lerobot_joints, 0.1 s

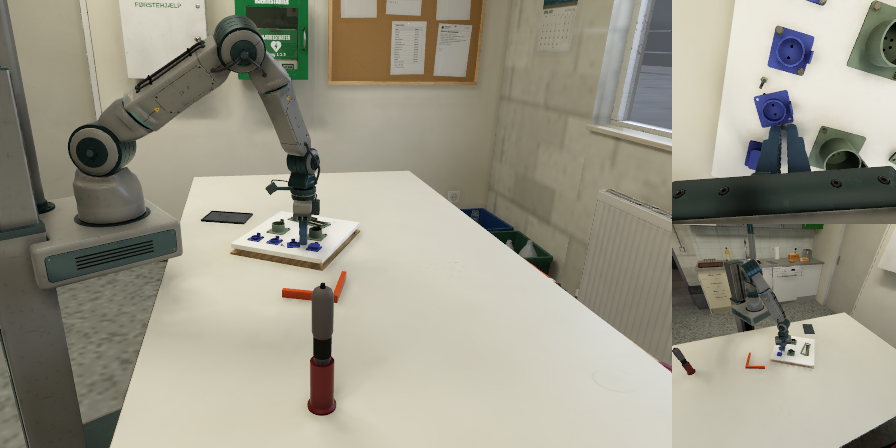R joints 39 50 28 111 -45 31 -119, 511 -133 48, 0 0 -100, 64 77 0, 6. Torso joints 546. Base. Camera -253 -1186 569, 60 72 -34, 77 -64 2
{"j1.pos": 38.9, "j2.pos": 49.5, "j3.pos": 28.4, "j4.pos": 111.2, "j5.pos": -44.9, "j6.pos": 30.9, "j7.pos": -119.2, "grip.pos": 6, "t1.pos": 546.4, "forward.pos": 0.0, "left.pos": 0.0, "turn_left.pos": 0.0}

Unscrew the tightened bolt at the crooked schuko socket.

{"j1.pos": 42.5, "j2.pos": 51.5, "j3.pos": 34.0, "j4.pos": 111.1, "j5.pos": -51.7, "j6.pos": 34.0, "j7.pos": -139.1, "grip.pos": 5, "t1.pos": 546.4, "forward.pos": 0.0, "left.pos": 0.0, "turn_left.pos": 0.0}
